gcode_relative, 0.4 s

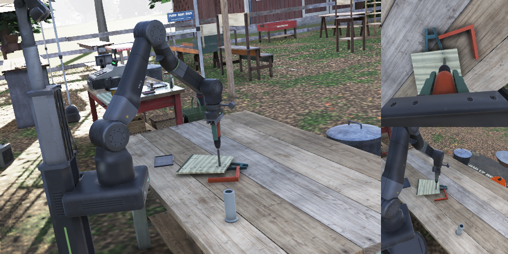R 478 283 170, 0 0 -100, -36 -93 0, 36. Base. Camera 412 -1543 740, -3 96 -27, 99 -1 -11

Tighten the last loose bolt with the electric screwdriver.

G91 G1 X0.0 Y0.8 Z7.8 A0.0 B0.0 C0.0 S0.0
